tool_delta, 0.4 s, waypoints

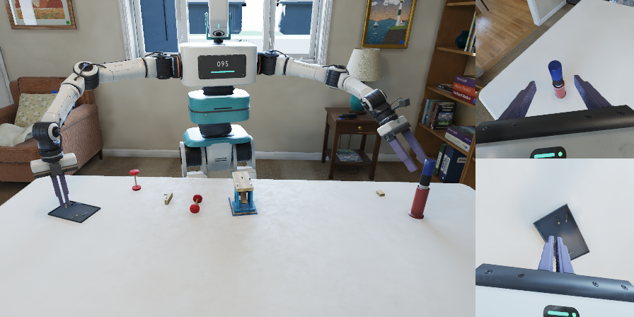R -601 595 968, 2 100 -1, 84 -1 54, 6. L 608 455 990, 49 71 -51, -73 1 -68, 89. Base. Camera 642, 0 40 91, 100 0 0

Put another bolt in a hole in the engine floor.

R460569476492479441494 L500500500 B500500500
